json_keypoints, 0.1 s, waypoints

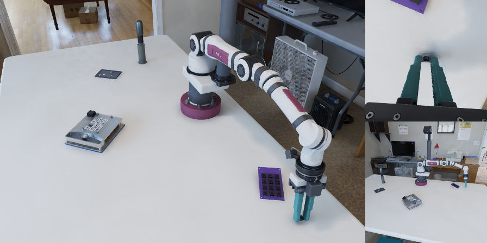R -17 619 22, 4 18 -98, -98 21 0, 16. Camera 478 984 721, -30 -75 -59, -93 38 0
{"arm": {"points": [-21.8, 597.2, 139.4, 0.9, 615.5, 21.6, -34.3, 623.2, 21.6]}}

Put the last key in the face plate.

{"arm": {"points": [-16.1, 588.9, 160.3, 3.7, 607.8, 42.5, -25.8, 614.2, 42.5]}}
